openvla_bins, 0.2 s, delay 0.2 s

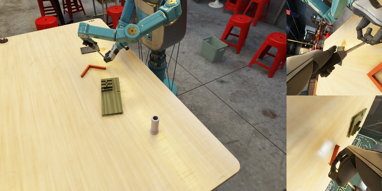R -292 -275 1389, -86 16 48, -13 85 -50, 0, tips 18 39 106, 20 51 108, 7 45 63. L -408 -333 1308, -45 60 66, -10 70 -71, 0, tips 66 -96 78, 21 -35 77, 4 -33 69. Base. Camera 833, 1 -71 -71

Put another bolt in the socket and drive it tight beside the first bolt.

128 128 128 128 128 128 0 128 128 128 128 128 128 128 128 128 128 128 128 128 128 128 0 128 128 128 128 128 128 128 128 128 128 128 128
